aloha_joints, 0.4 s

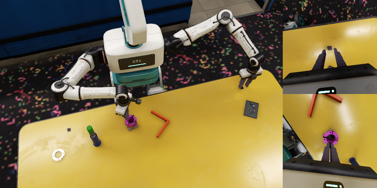R joints 105 35 -98 121 -79 85 -156, 354 -109 100, 0 -1 -100, 87 -49 0, 4. L joints 30 114 -61 87 115 -64 -21, 240 671 37, 0 0 -100, -9 100 0, 36. Torso joints 256. Base. Camera 1045 -69 1379, -54 5 -84, 16 99 -5
[0.519, 1.987, -1.070, 1.516, 2.001, -1.116, -0.372, 0.28, 1.831, 0.611, -1.714, 2.113, -1.380, 1.481, -2.719, 0.03, 0.256, 0.000, 0.000, 0.000]

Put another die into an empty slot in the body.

[0.517, 1.981, -1.079, 1.519, 1.996, -1.101, -0.365, 0.28, 1.831, 0.610, -1.714, 2.113, -1.380, 1.481, -2.719, 0.00, 0.256, 0.000, 0.000, 0.000]
